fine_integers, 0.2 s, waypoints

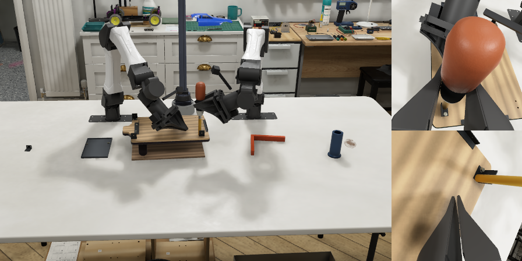R 375 -2 105, 27 63 -73, 46 59 67, 3. L 400 40 209, -14 -87 -47, -99 16 1, 29. Camera 1876 -40 835, -90 5 -44, 5 100 0
37508,-237,10485,8346,27305,11174,311,39965,4038,20885,14110,-16508,8436,2922

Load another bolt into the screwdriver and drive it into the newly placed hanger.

37506,-241,9987,8408,27391,11096,311,39923,3960,20750,14105,-16508,8437,1898
